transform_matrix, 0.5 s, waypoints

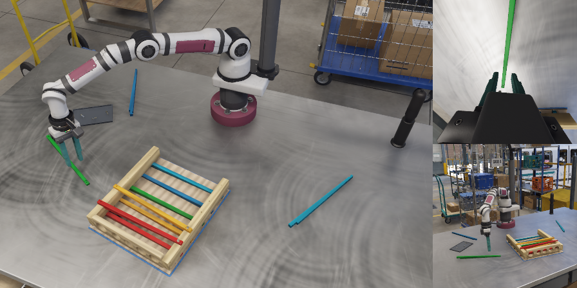R 446 -375 819, 12 1 -99, -89 44 -11, 28. Camera 1027 354 1741, -63 -26 -73, -36 93 -2
matrix: -0.431 -0.894 0.123 0.446 -0.900 0.435 0.011 -0.375 -0.063 -0.106 -0.992 0.819; gripper: 0.028

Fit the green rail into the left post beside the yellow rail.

matrix: -0.447 -0.888 0.109 0.442 -0.894 0.444 -0.054 -0.388 -0.001 -0.121 -0.993 0.802
